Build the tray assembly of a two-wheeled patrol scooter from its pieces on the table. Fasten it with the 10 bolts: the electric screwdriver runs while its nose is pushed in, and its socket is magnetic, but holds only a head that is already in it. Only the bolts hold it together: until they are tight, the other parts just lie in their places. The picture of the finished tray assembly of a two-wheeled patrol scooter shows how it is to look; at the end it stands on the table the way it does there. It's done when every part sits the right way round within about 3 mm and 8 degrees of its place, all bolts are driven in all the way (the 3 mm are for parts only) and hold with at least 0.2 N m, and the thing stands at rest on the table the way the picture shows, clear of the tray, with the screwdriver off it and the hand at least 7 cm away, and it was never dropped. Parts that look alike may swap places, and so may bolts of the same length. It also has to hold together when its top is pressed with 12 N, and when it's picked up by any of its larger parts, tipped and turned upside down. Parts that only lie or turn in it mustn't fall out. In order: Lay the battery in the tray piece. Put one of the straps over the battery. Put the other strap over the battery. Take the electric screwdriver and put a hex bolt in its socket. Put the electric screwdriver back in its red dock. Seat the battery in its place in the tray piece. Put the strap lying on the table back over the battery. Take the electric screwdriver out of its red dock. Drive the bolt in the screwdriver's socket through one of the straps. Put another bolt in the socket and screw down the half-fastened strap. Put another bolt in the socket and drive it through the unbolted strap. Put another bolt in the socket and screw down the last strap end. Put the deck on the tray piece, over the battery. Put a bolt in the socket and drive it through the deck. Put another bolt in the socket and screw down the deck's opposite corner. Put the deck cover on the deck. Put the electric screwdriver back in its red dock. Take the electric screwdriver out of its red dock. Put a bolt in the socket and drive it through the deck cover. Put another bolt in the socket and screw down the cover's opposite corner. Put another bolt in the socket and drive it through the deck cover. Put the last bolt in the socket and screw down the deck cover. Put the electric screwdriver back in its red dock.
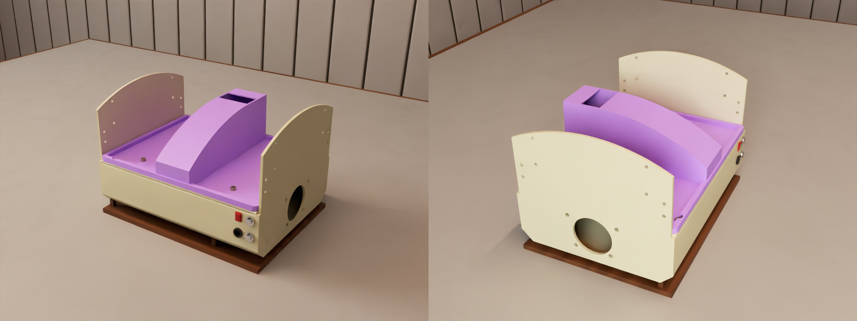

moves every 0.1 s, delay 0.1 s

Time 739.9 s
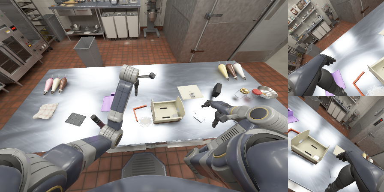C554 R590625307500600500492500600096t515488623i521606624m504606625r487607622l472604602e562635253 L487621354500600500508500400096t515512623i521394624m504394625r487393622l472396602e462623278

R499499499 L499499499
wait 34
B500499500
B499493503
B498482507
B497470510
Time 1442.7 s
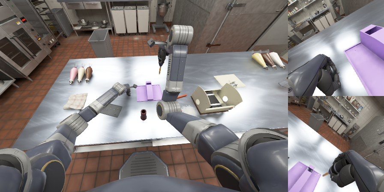C554 R526588379499599514492486599027t515528623i523569625m506571625r490543556l479542551e529604303 L469672380518598503513501401003t517466606i518440608m506457574r490460567l479461559e421612285

Rt502529489 L501504498
hold
Li500499500
Lt500500501
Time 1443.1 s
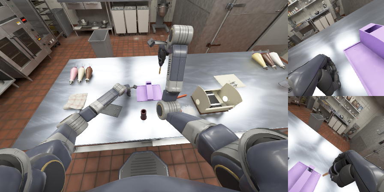C554 R526588379499599514492486599027t515528624i523569625m506571625r490543556l479542551e529604303 L469672380518598504513501401003t517466606i518440608m506457574r490460567l479461559e420612286

Rt502530488
Ri499487496
L500502499
Lt500496501i500504500
hold
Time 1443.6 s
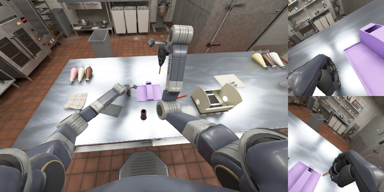C554 R526588379499599514492486599027t515528624i524568625m506571625r490543556l479542551e529604303 L469672380518598504513501401003t517466606i518440608m506457574r490460567l479461559e420612286

Li500505500
Li500505500
hold
Lt500499500i500504500
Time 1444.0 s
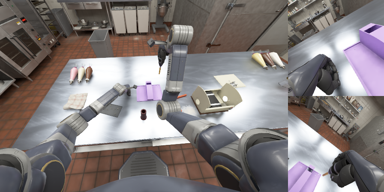C554 R526588379499599514492486599027t515528624i524568625m506571625r490543556l479542551e529604303 L469672380518598504513501401000t517462606i519446608m507457574r490460567l479461559e420612286

Rt503530488 Lt500498500
Lt500497501i500502500
Lt500501500
Lt501499499i501503498m500500498r500500498l500500499
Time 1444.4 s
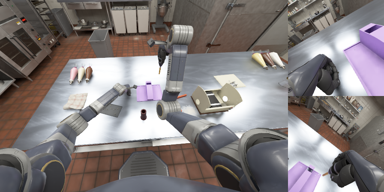C554 R526588379499599514492486599027t515528624i524568625m506571625r490543556l479542551e529604303 L469672380518598504513501401000t517461606i519448608m507457574r490460567l479461559e420612286

Lt501498498m500500497r500500497l500500497
Lt500497499i500504498m500500497
Li500503499m500500497r500500497l500500497
Lm500500497r500500497
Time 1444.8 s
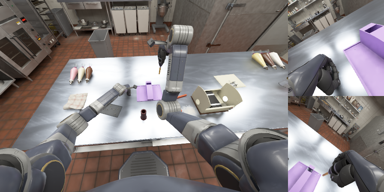C554 R526588379499599514492486599027t515528624i524568625m506571625r490543556l479542551e529604303 L469672380518598504513502401000t518461605i519448607m507457571r490460564l479460557e420612286

Lm500500497r500500497l500499498
Lm500500497r500500497l500499498
Rt504530488 Lm500500497l500499498
Lr500499498l500499498
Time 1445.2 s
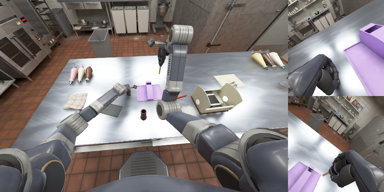C554 R526588379499599514492486599027t515528624i524568625m506571625r490543556l479542551e529604303 L469672380518598504513502401000t518461605i519448607m507457567r490460560l479459554e420612286

Lm500499498r500499498
hold
Lr500499499
hold
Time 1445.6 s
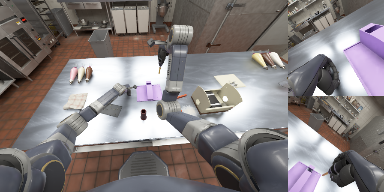C554 R526588379499599514492486599027t516528624i524568625m506571625r490543556l479542551e529604303 L469672380518598504513502401000t518461605i519448607m507456565r490459558l478459552e420612286

L500499498
L500494498
L500490499
L500489499i501504498
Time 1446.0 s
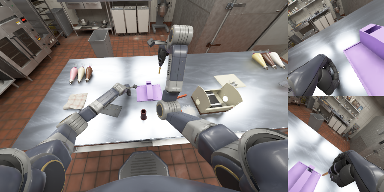C554 R526588379499599514492486599027t516528624i524568625m506571625r490543556l479542551e529604303 L469670380518598504513501401000t518461606i519448608m507456565r490458558l478459552e420611285

L499492499
hold
Lt500496498
hold
hold
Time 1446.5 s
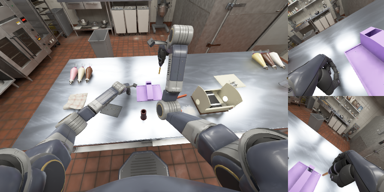C554 R526588379499599514492486599027t516528624i524568625m506571625r490543556l479542551e529604303 L469669380518598503513501401000t517461606i520449608m507456565r490458558l478459552e419611286

hold
Ri497487496
hold
hold
Rt502530488
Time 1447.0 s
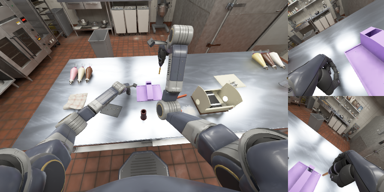C554 R526588379499599514492486599027t516528624i523569625m506571625r490543556l479542551e529604303 L469669380518598504513501401000t517461606i520449608m507456565r490458558l478459552e419611286

hold
hold
hold
Lt501496498
hold
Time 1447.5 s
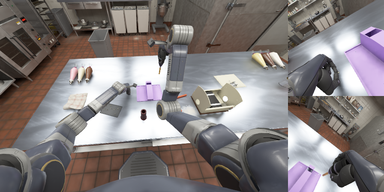C554 R526588379499599514492486599027t516528624i523569625m506571625r490543556l479542551e529604303 L469669380518598504513501401000t517461606i520449608m507456565r490458558l478459552e419611286

hold
hold
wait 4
R499499498 L500498498500500498500
R492500495 L499491496501499491500
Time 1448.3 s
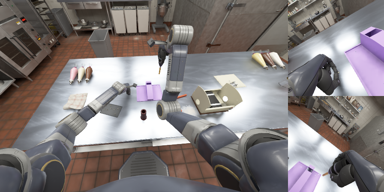C554 R526588379499599514492486599027t516528624i523569625m506571625r490543556l479542551e529604302 L469669380519598503513501401000t518461606i520449608m507456565r490458558l478459552e419611285

R482501492499500500500 L498483493502498482500
R471502489498500501500t502530488 L497475489504498472500e482512472
R463502487497500501500 L496469488505497465500
R460503487497500501500 L497468486506497463500
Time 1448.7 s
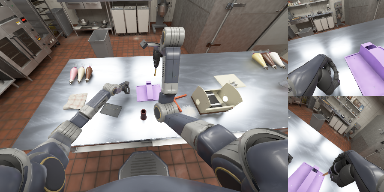C554 R514590375498599511492489599027t515528624i523569625m506571625r490543556l479542551e525605300 L469658376555583510517500401000t518461606i520449608m507456565r490458558l478459552e413617273

R460503488497500501500 L501471486506497462500
R462503487497500501500 L508475487507497462500
R462503486497500501500 L514477488508497463500
R463503485497499502500 L520480487509497463500
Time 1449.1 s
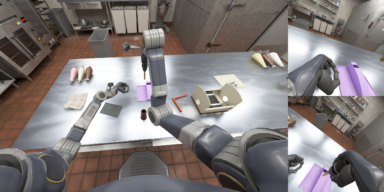C554 R496592369496600506492494599027t515528624i523569625m506571625r490543556l479542551e518604296 L473644372590538521522500403000t518461606i520449608m507456565r490458558l478459552e419627258

R464502486t502530488 L525482485509497463500
R470501488498500501500 L526483485509497465500
R477501491 L523484487508498469500
R488501495m499482492 L514486492505499481500
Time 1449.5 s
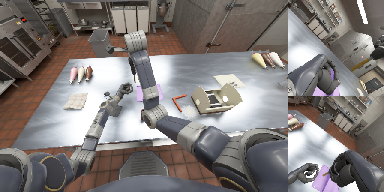C554 R482594364495600503491497600027t515528624i523568625m506571625r490543556l479542551e512603294 L483634367595485527527500404000t518461606i520449608m507456565r490458558l478459552e436634251

Rt502530488 L505488497
L502492499
Ri499488497
L501499498
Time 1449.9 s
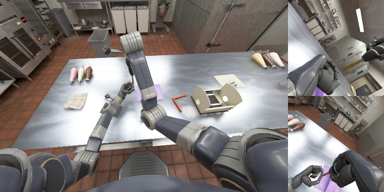C554 R481594364495600503491497600026t515528624i523568625m505570625r490543556l479542551e512603293 L484631366594479527527500404000t518461606i520449608m507456565r490458558l478459552e437634251

L501499498
R501498499
hold
Rt501530488
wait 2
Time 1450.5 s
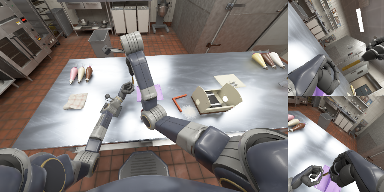C554 R481594364495600503491497600026t515528624i523568625m505571625r490543556l479542551e512603293 L484631366594479527527500404000t518461606i520449608m507456565r490458558l478459552e437634251

hold
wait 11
Rt503530488
Ri498487496
hold
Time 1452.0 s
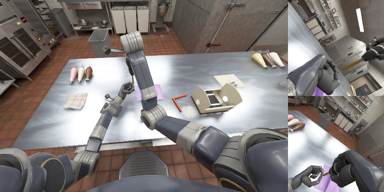C554 R481594364495600503491497600026t514528623i523568625m505571625r490543556l479542551e512603293 L484631366594479527527500404000t518461606i520449608m507456565r490458558l478459552e437634251

hold
hold
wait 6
L500497499501500499500
L498493500
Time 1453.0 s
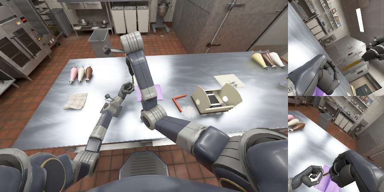C554 R481594364495600503491497600026t515528623i523568625m505571625r490543556l479542551e512603293 L484630366594478527527501404000t518461606i520449608m507456565r490458558l478459552e437634251

L498493499501500499500
L499494499
hold
L501498498
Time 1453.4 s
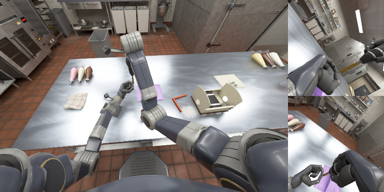C554 R481594364495600503491497600026t515528623i523568625m505571625r490543556l479542551e512603293 L483628366594477526527501404000t518461606i520449608m507456565r490458558l478459552e437634251

hold
hold
hold
Rm501483493
hold
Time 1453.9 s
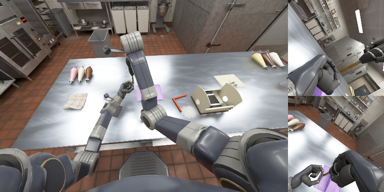C554 R481594364495600503491497600026t514528623i523568625m506571625r490543556l479542551e512603293 L483628366594477526527501404000t518461606i520449608m507456565r490458558l478459552e437634250

hold
hold
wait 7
L500500499500500501500
hold
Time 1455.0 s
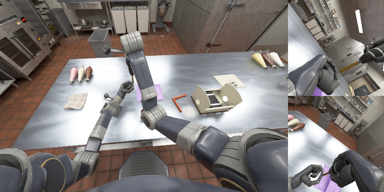C554 R481594364495600503491497600027t514528624i523568625m507571625r490543556l479542551e512603293 L483628366594477526527501404000t518461606i520449608m507456565r490458558l478459552e437634250

L501498500
L501496500
L501495499
Rt504530488 L500495499
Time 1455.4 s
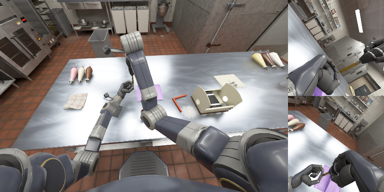C554 R481594364495600503491497600027t514528624i523568625m507571625r490543556l479542551e512603293 L483628366594478526527501404000t518461606i520449608m507456565r490458558l478459552e436634251

L500495499
L501494498
R501499499499500500500
L502496498
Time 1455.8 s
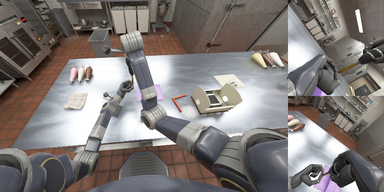C554 R481593364495600503491497600027t515528624i523568625m507571625r490543556l479542551e512602293 L483626366594478527527501404000t518461606i520449608m507456565r490458558l478459552e436634250

hold
L501498499
L501502499
L501505499
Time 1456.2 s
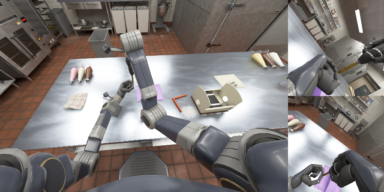C554 R481593364495600502491497600027t515528624i523568625m507571624r490543556l479542551e512602294 L483626366594478526527501404000t518461606i520449608m507456565r490458558l478459552e436634250

L500506499
L500506498
hold
hold
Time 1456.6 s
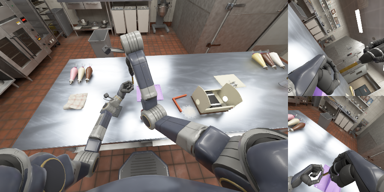C554 R481594364495600502491498600027t515528624i523568625m507571625r490543556l479542551e512602293 L483629366594478526527501404000t518461606i520449608m507456565r490458558l478459552e437634250

hold
hold
Ri498488497
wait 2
Rm499483493
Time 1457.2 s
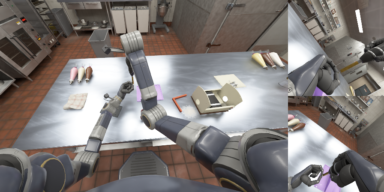C554 R481594364495600502491498600027t516528624i523569625m507571625r490543556l479542551e512602293 L483629366594478526527501404000t518461606i520449608m507456565r490458558l478459552e437634250

Ri498487496
hold
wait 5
Rt502530488 L500499499
L500498500
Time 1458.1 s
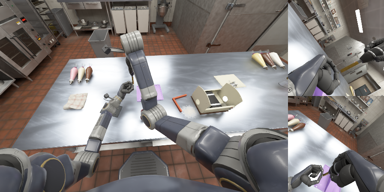C554 R481594364495600502491498600027t516528624i523568625m506571625r490543556l479542551e512602293 L483629366594478526527501404000t518461606i520449608m507456565r490458558l478459552e437634250

hold
L500498499e495499502
L500498499
L500498499
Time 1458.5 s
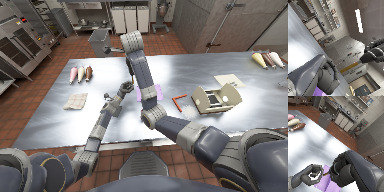C554 R481594364495600502491498600027t515528624i523568625m506571625r490543556l479542551e512602293 L483628366594478526527501404000t518461606i520449608m507456565r490458558l478459552e436634251

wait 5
Lt501493497i501506496
Lt502489494i502510493
Lt502487492i502512491m500500499r499499499
Lt502486492i503513491l500500499
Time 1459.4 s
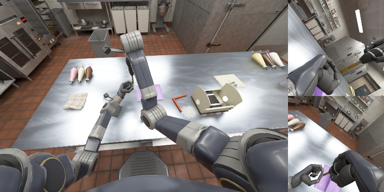C554 R481594364495600502491498600027t515528624i523568625m506571625r490543556l479542551e512602293 L483628366594478526527501404000t518461606i519449608m507456565r490458558l478459552e436634251

Li503513491m500499499
Lm500499499r500499499
hold
hold
hold
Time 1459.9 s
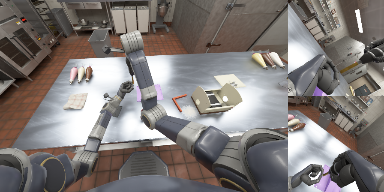C554 R481594364495600502491498600027t515528624i523568625m506571625r490543556l479542551e512602293 L483628366594478526527501404000t518460606i519449608m507455563r490457556l478459551e436634251

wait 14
L501498498
L501496498
L501495498
L501495498
L501495498
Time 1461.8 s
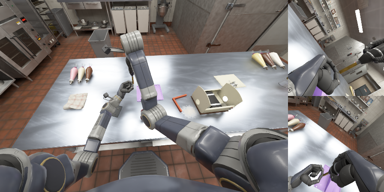C554 R481594364495600502491498600027t515528624i523568625m506571625r490543556l479542551e512602293 L483627366594478526527501404000t518460606i519449608m507455563r490457556l478459551e436634250

L500494498500500500500
L500494498
L501493498
L501492499
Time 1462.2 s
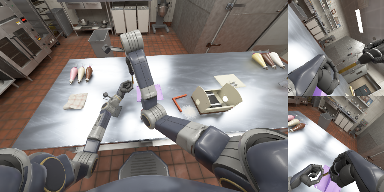C554 R481593364494600502491497600027t515528624i523568625m506571624r490543556l479542551e512602294 L483626366594478527527501404000t518460606i519449608m507455563r490457556l478459551e436634250

Ri499488497 L500491500
L500491500
Ri498488497 L501492499
L501493498
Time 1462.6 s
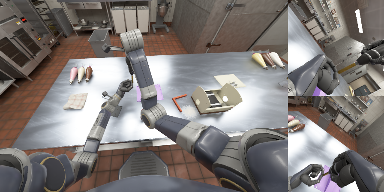C554 R481592364494600503491497600026t515528623i524568625m506571624r490543556l479542551e512602294 L482624366594478527527501404000t517460606i519449608m507455563r490457556l478459551e435634250

Rt503530488 L501494498
hold
hold
L501499499
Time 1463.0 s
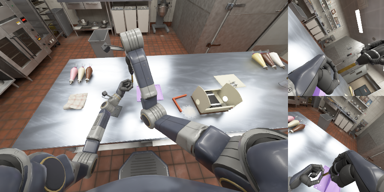C554 R481592364494600503491497600026t515528623i524568625m506571624r490543556l479542551e512601294 L482623366594478527527501404000t517460606i519449608m507455563r490457556l478459551e435634250

L502501499
L502503499
L501503499
hold
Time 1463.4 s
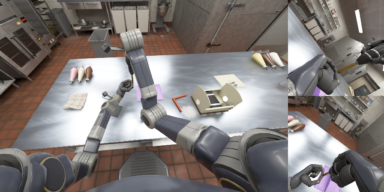C554 R481593364494600502491497600026t515528623i524568625m506571624r490543556l479542551e512602294 L483624366594478526527501404000t517460607i519449608m507455563r490457556l478459551e436634250

hold
hold
hold
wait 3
Rt504530488 L501500499t502489493i502511493r500500499
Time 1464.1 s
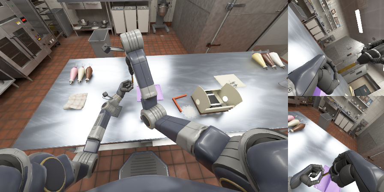C554 R481593364494600502491497600026t515528623i524568625m506571624r490543556l479542551e512602294 L483625366594478526527501404000t517460607i519449608m507455563r490457556l478459551e436634250

L501503499t502492494i502508494m500500499
L501503499t501493496i501507496
Lt501494496i501506496
L501500498t501495497i501504497
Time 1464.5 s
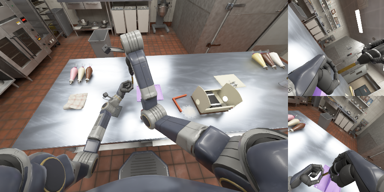C554 R481594364495600502491498600027t516528623i524569625m506571625r490543556l479542551e512602293 L483626366594478526527501404000t517461607i519449608m507455562r490457556l478459551e436634250

Lt501496497m500500501
L501501499i501503498r500500501
L501503500t501497498m500501502r500501502l501500501
L501505500m500501502
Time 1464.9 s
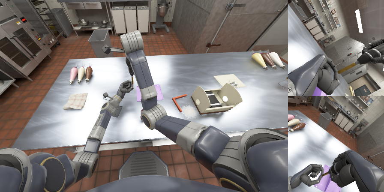C554 R481594364495600502491498600027t516528623i524569625m506571625r490543556l479542551e512602293 L483627366594478526527501404000t518461606i520449608m507455563r490457557l478459551e436634250

Rt502530488 L500506499m500501503r500501502l501501502
L500506499i500502499
L501506499
L501505499t500498499i500502499m500500501r500500501l500500501
